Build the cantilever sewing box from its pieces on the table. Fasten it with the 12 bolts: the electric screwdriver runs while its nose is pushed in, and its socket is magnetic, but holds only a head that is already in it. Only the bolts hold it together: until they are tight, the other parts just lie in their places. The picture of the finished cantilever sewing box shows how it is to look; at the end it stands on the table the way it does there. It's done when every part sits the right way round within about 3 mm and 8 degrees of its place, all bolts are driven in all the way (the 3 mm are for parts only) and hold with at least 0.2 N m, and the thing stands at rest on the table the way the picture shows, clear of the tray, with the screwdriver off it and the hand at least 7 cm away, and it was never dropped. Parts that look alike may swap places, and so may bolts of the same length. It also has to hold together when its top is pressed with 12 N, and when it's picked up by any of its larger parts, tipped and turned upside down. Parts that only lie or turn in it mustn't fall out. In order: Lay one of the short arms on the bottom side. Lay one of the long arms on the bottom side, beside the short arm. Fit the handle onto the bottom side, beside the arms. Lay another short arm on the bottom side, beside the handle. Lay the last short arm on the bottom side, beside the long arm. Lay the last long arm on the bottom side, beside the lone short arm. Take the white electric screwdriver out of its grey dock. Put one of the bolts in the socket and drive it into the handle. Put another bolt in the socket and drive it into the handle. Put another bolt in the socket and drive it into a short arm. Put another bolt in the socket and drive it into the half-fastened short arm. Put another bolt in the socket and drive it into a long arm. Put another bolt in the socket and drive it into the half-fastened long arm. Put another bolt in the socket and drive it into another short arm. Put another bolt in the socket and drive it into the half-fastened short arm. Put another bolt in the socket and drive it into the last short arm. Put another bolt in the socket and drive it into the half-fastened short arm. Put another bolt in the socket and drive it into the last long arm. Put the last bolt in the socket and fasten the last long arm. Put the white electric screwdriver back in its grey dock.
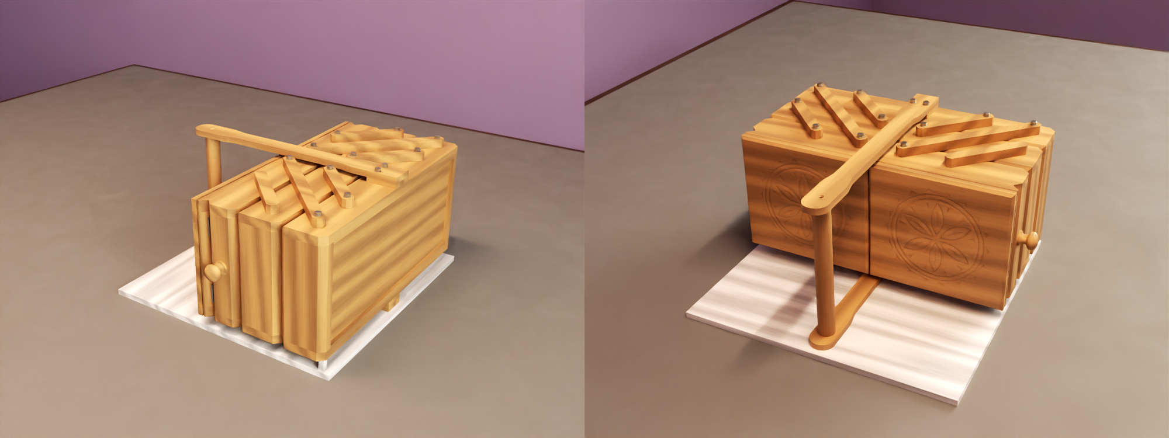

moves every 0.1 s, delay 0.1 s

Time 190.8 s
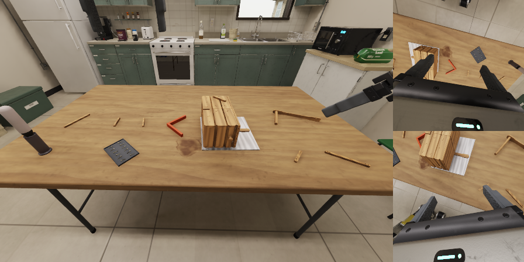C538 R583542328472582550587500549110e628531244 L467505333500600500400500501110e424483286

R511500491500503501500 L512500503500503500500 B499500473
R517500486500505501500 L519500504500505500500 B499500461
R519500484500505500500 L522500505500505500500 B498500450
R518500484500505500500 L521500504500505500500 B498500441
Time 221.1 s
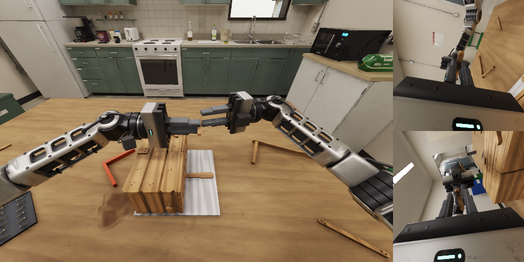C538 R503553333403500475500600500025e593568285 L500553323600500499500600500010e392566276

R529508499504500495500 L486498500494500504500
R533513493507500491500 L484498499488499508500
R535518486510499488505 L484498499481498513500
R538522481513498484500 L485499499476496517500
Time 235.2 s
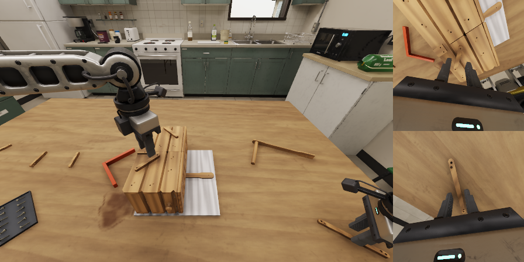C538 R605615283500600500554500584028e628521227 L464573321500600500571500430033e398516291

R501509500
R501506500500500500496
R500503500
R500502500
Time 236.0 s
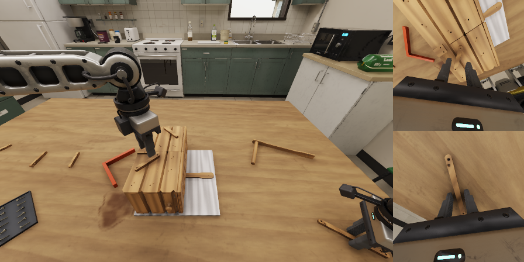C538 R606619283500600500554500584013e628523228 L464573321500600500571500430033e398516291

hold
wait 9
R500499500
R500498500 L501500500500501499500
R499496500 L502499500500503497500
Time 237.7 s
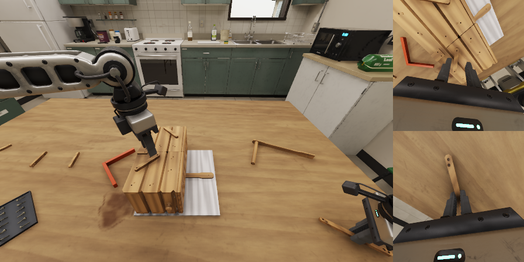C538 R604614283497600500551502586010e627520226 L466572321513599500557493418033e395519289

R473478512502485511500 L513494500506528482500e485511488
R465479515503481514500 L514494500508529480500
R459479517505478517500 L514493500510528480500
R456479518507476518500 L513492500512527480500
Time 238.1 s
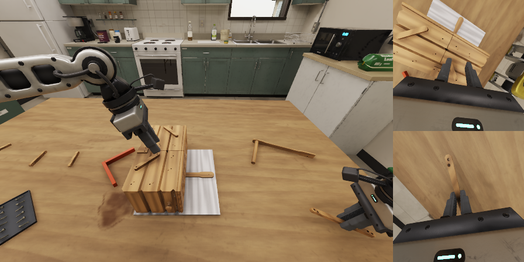C538 R590603289478597501526505596010e628522227 L472568321540592501517493402033e389524284

R455479518508476518500 L513492500514527480500
R455478519509477518500 L513492501516526480500
R455477519511477519500 L513492501518524480500
R456477518513478519500 L513492500519523480503
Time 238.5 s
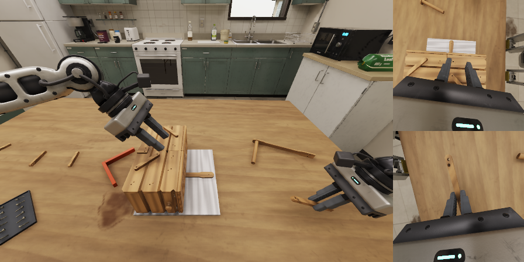C538 R570594297452588501491494599010e629531233 L478565321565576501480517403033e384531279

R457477518514479518500 L513491499521521480500
R457476518515481518500e498518521 L512491500522520480496e494516491
R457476518517482518500 L512491501524518480500
R458476518518483518500 L512491501526516480500
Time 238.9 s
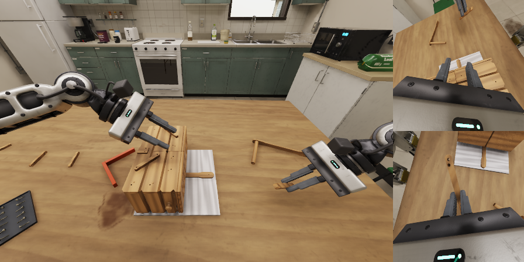C538 R552584305430571502468467589010e628540242 L483562321584554500465554424036e382540275

R457477518519484518500 L512491500527514480506
R457476518521485518500 L511490500527512480500
R457475518522487517500 L511490500528510480500
R457475518522488517500 L510490500528509480500
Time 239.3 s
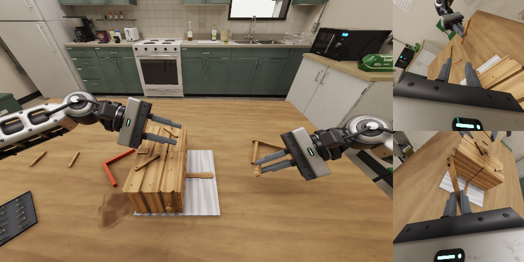C538 R534574312414550502463434566010e624550253 L488558321596528501475587459032e382550273

R457474518523489518500 L509491501527506481500
R457475518524491518500 L508492501524504483500
R458475518524493518500 L506493500519502487500
R460476518524495518500e472528525 L504495500513501491500
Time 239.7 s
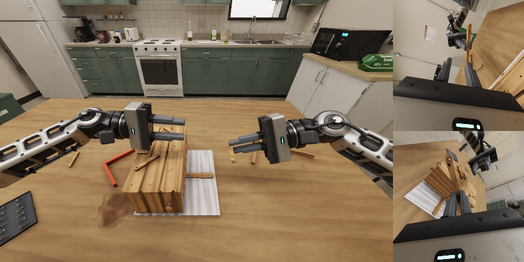C538 R515563320403525502477409534010e614564264 L491554322600504499496600493032e386562271

R464477516522496516500 L502498500508501495500
R469480514520497514500 L501499500e504508499
R476485511515499511500
R484490508510500507500
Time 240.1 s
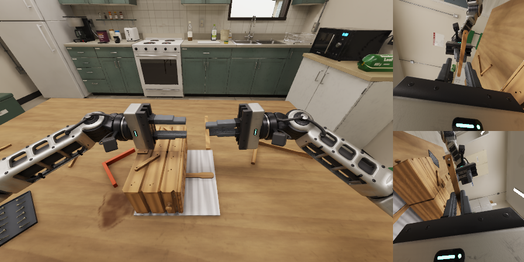C538 R502555325400504501496400506010e602573272 L492553322600500499500600500032e388566271

R492495504506500504500
R496498501
R499499500
hold
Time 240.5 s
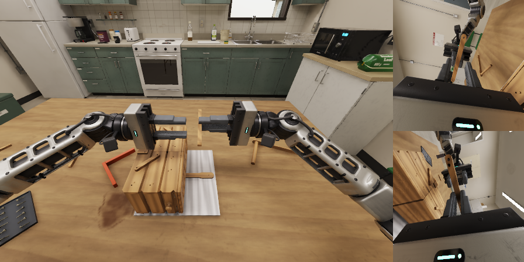C538 R499553327400500501500400500010e599575274 L492553322600500499500600500032e388566271

hold
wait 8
L500500500500500500503
hold
L501500499e502504499
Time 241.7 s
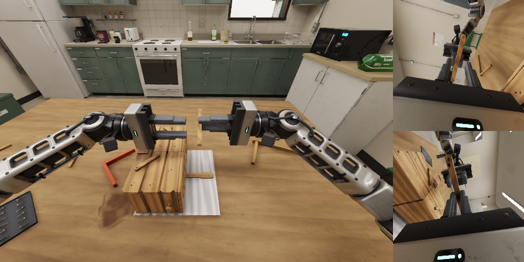C538 R499553327400500501500400500010e599575274 L492553322600500499500600500035e388566271

L503500499500500500495
L505500498500500500492
L508499498
L511499496500500500497
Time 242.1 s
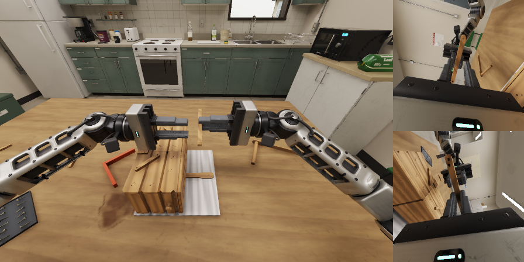C538 R499553327400500501500400500010e599575274 L494553321600500499500600500027e389567271

L513500496
L513500495
L511500496
L508500497
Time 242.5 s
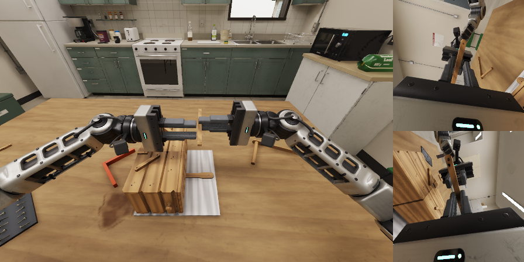C538 R499553327400500501500400501010e599575274 L499553319600500499500600500024e391568273

L505500499
L503500499500500500503
hold
L501500500500500500496
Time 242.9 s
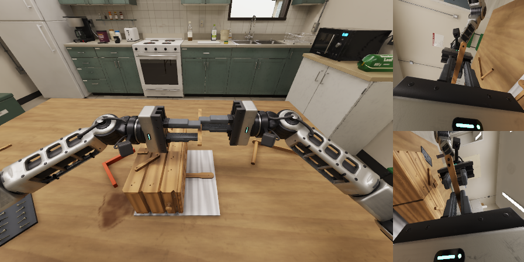C538 R499553327400500501500400500010e599575274 L501553319600500499500600500027e392568274

L500500500500500500473
hold
hold
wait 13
R500500500500500500514
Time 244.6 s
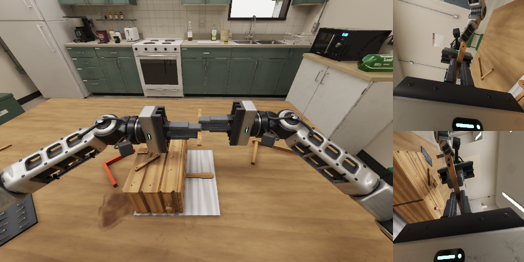C538 R499553327400500501500400500010e599575274 L501553319600500499500600500010e392568274

hold
hold
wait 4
R501500500
R503500500
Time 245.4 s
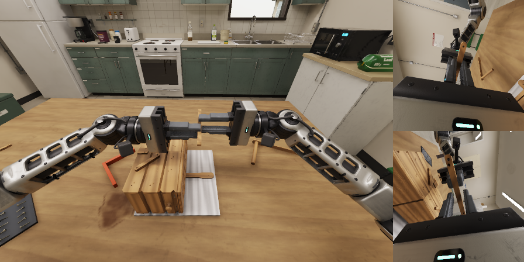C538 R499553327400500501500400500024e599575274 L501553319600500499500600500010e392568274

R508501500 L499500500
R514501500 L497500500
R521502501498500498500 L493501500501500501500
R528506503495500496500 L489501500501500502500
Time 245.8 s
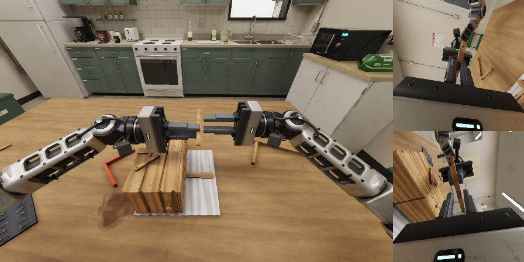C538 R505554327400501501499400501024e602574271 L499554319600501499499600500010e391568273

R533511507489501492500 L485503499503501506500
R536516511483502488500 L483506498506501512500
R538521515479504484500 L482509497509501517500
R539525517475506481500 L483513495511502522500
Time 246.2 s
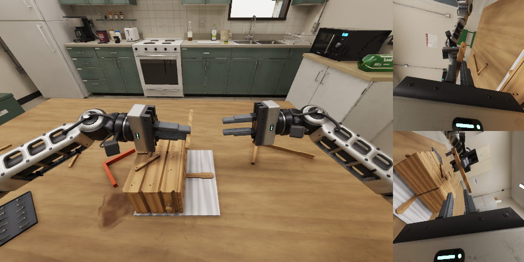C538 R520560331402518503483404524024e610566269 L492556318599516498484598508010e386561271

R540527518474508479500 L483514494512504525500
R541527519474509478504 L483514494513505527500
R542527519474512478500 L482515494513506528500
R543527520475514478500 L482515494513508528500
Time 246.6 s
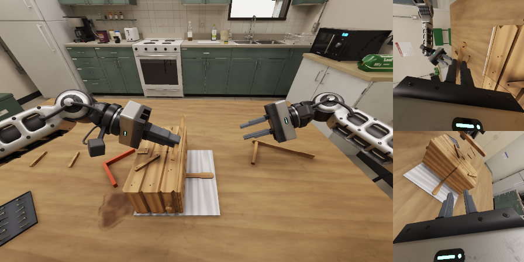C538 R537572339413549502462430561024e613557272 L485562315585553499450582527010e383550273

R543527520476516478500 L481514494511509528500
R543527520478518478504 L480514494510510529500e507480516
R544527519480521478497 L479513494509511529500
R544527519481522477500 L479512493509512528500
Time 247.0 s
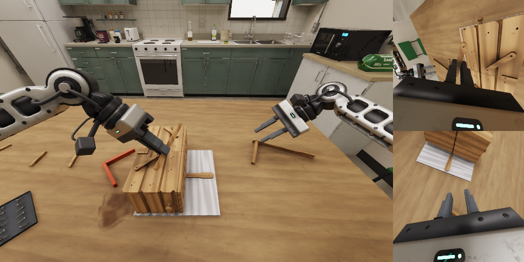C538 R556583348434575502466467588025e611550277 L476568313556583499427550547010e385542279

R544526519483523477500 L480511494507512528500
R544526519485524478500 L480511495506512528500
R544525519488525478500 L481511495504512525500
R544525519490526478500 L483512495503511522500
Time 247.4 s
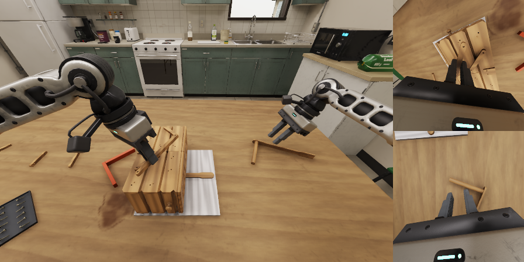C538 R575594356462592501494496600025e606546284 L468572310519598500424515564010e391537287

R542523518492526478504 L487513496501508517500
R540522517494525479500 L492514497501505511500
R534518515497521482497 L495513498500503506500
R526514512498516486500 L498512499
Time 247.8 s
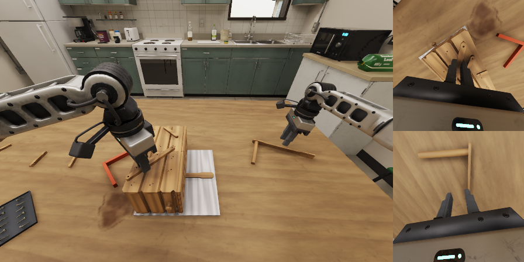C538 R592603363491600500529502596026e599545290 L464578309501600500429500570010e395537290

R517509508499511491500 L500508500
R509506504500506495500 L500505500
R504503502
hold
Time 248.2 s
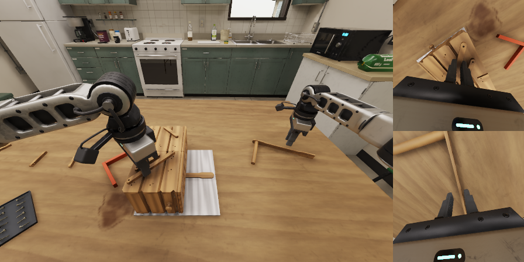C538 R597606365500600500540500592026e595545293 L464581309501600500429500570010e395538290

hold
R499500500
hold
hold
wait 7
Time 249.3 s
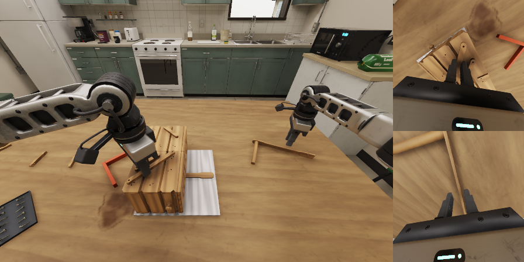C538 R597606365500600500539500592026e595545293 L464580309501600500429500570010e395538290

L500501500
L500502500
L500503500
L500504500
L500504500
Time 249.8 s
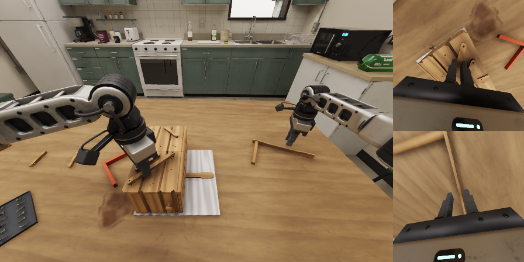C538 R597606365500600500540500592026e595545293 L464582309501600500429500570010e395539290

L500504500
L500504500
L500504500
L500503500
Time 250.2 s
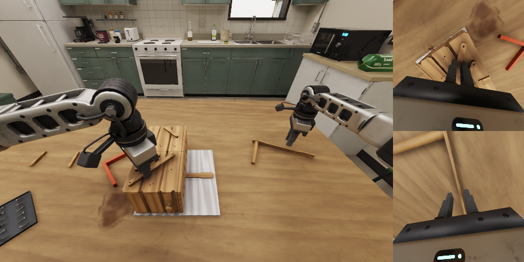C538 R597606365500600500540500592026e595545293 L464583309501600500429500570010e395540290

L500502500
hold
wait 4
L500501500501500500514
L500501500501500500509
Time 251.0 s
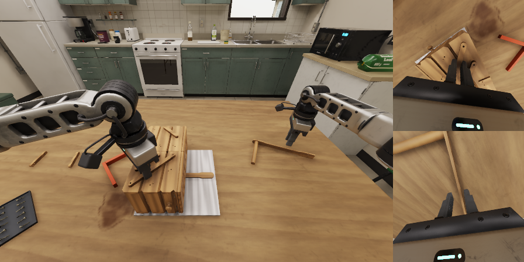C538 R597606365500600500539500592026e595545293 L464584309501600500429500570013e395540290

L500501500500500500500
hold
hold
hold
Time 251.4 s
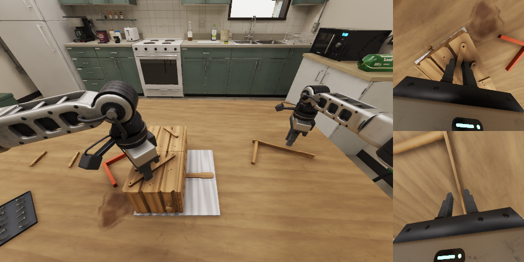C538 R597606365500600500539500592026e595545293 L464584309501600501429500570019e395540290

hold
hold
hold
L501496500
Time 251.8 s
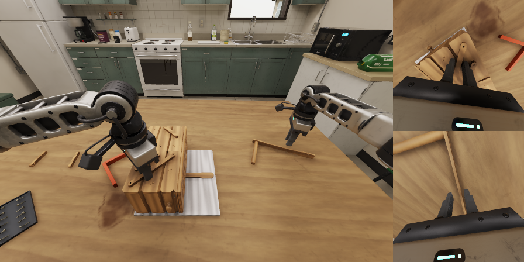C538 R597606365500600500539500592026e595545293 L464584309501600501429500570019e395540290

L501491500500500500509
L501484501
L503478503500500500506
L505478504e506486506
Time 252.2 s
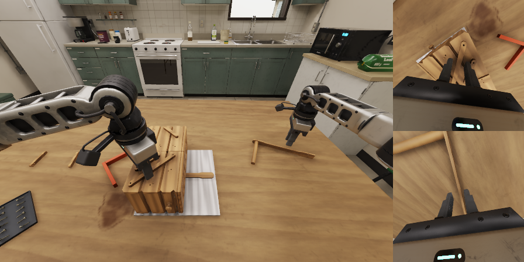C538 R597606365500600500539500592026e595545293 L464579309501600501429500570033e396537291

L504482504
L502489502
L501496501
hold
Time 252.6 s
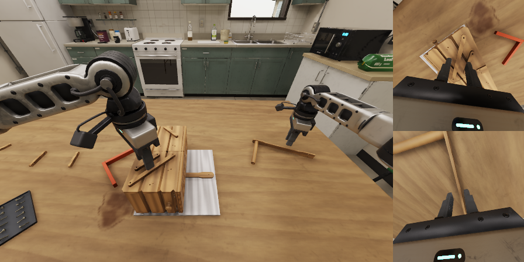C538 R597605365500600500539500592026e595545293 L466572310501600500429500570033e397534292

hold
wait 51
R499500500
R498501501500500500503
R495504503
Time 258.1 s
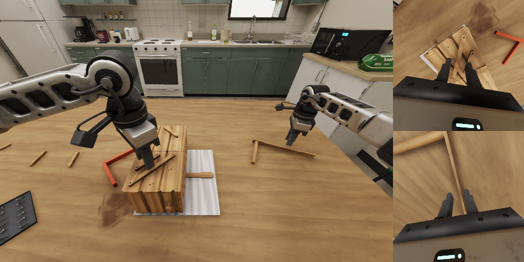C538 R597605365500600500540500592029e595545293 L466572310501600500429500570033e397534292

R491508504500500500493
R487511506
R486513507
R485515507
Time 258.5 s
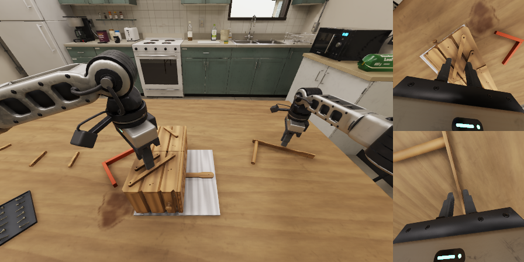C538 R592610367500600500540500592022e590546296 L466572310501600500429500570033e397534292

R488516506
R493514504
R496512502500500499503
R499510501
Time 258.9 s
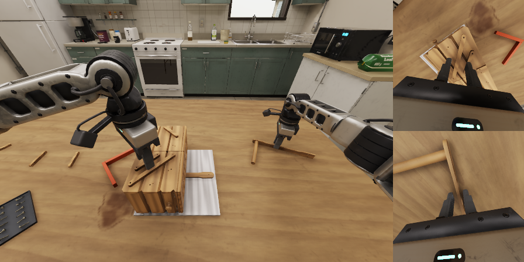C538 R588616369500600500540500592026e585549298 L466572310501600500429500570033e397534292

R499507500500500500496
R500504500
hold
hold
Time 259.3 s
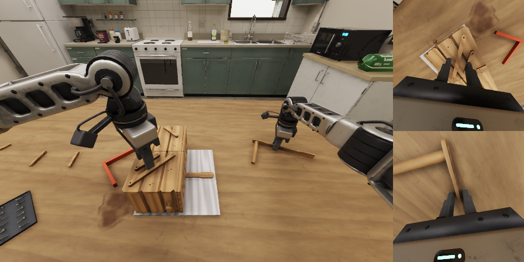C538 R588618369500600500540500592022e583550298 L466572310501600500429500570033e397534292

R500500500500500500478
hold
hold
hold
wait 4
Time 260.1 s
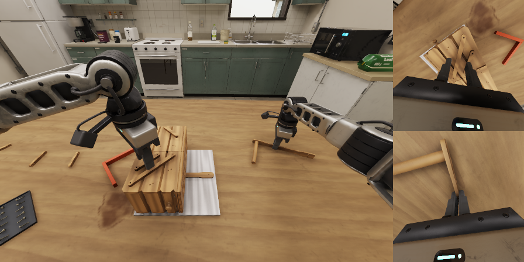C538 R588618369500600500539500592005e583550298 L466572310501600500429500570033e397534292

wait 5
R500499500 L501499501500499499500
R500497500 L502498503500498498505
R499492500500499500500 L506496507500495495500
R497487498500498501500 L511494512499492492500
R491482495500494503500 L518489519497487487500
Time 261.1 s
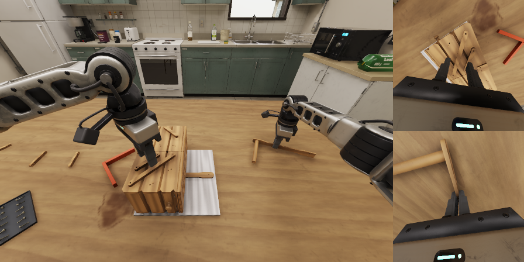C538 R587614369500600500537500593005e586548298 L469570314510600500423508563038e397534292

R484478492501490504500 L524485525496483483503
R476477487501486506500 L528482530495480479500
R470477482501481508500 L530480533493479477500
R464478479502478509500e522494486 L530479534491479477500
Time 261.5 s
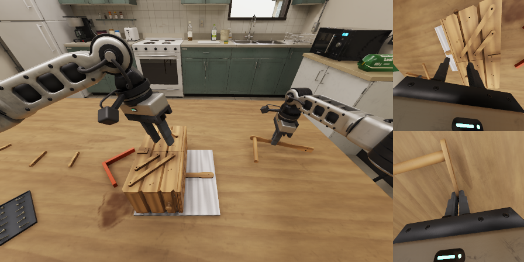C538 R578605364492600501519501598005e596546292 L479563326536593498415533541041e400536294

R461478478503476510500 L530479533490480477503
R460478477504475510500 L528480531489481478500
R460478476504475511500 L525482527489484481500
R460478476505476510500 L519486521492488486500
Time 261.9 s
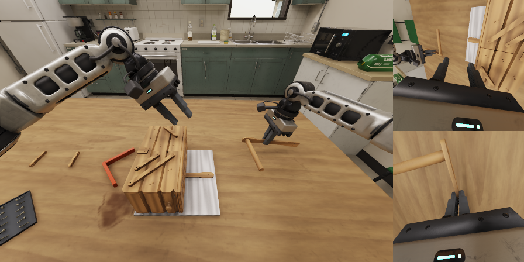C538 R562596354478597502483495598005e603545287 L491555339563578498423563510044e405540297

R460477477506476510500 L513490514495492490500
R459477477507476510500 L507494507497496494500
R459478477508476511500 L502498504499498497500
R459478477509477511500
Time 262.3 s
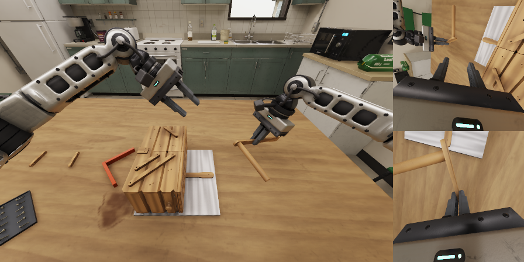C538 R545586344463593501452480586005e606545284 L495552343571571499429571501044e407541298

R460477478510477510500 L500500500500500500500
R460476478511477510500
R459477478512478510500
R459477477512479510500
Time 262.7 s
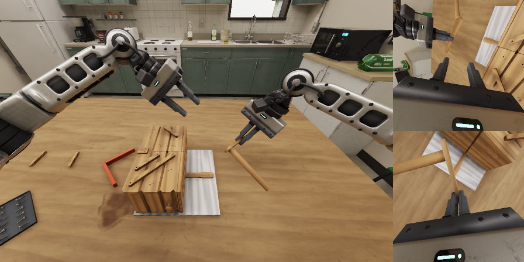C538 R528577334450586502432459561005e606546284 L495552343571571499429571501044e407541298

R460476477513479510500
R462477477514480510500
R462477477515481509500
R464478479515482509500
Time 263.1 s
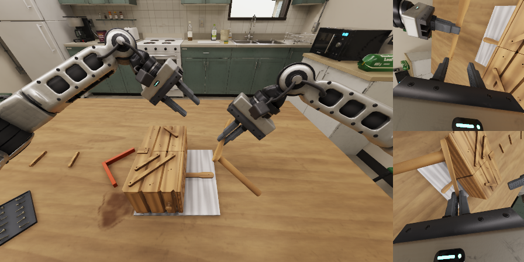C538 R511567324438578502425440529005e603547286 L495552343571571499429571501044e407541298

R467480481513484508500
R474485485510487507500e492499506
R482489490508491505500
R490494494505495503500
